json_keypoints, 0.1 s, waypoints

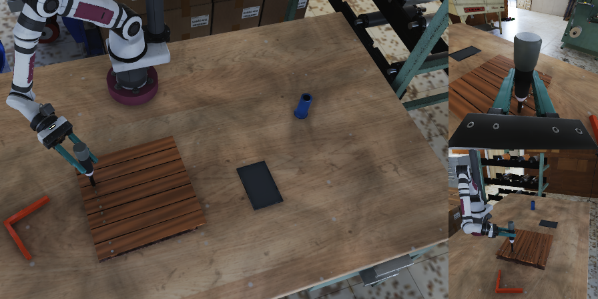R 375 -189 182, 81 51 -30, 53 -85 -1, 30. Camera 1003 -117 1210, -47 24 -85, 32 94 8
{"arm": {"points": [278.5, -249.7, 218.3, 362.1, -167.6, 182.5, 388.5, -209.5, 182.2]}}

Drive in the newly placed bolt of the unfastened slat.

{"arm": {"points": [278.2, -249.5, 206.5, 369.6, -179.9, 170.6, 380.3, -196.8, 170.5]}}
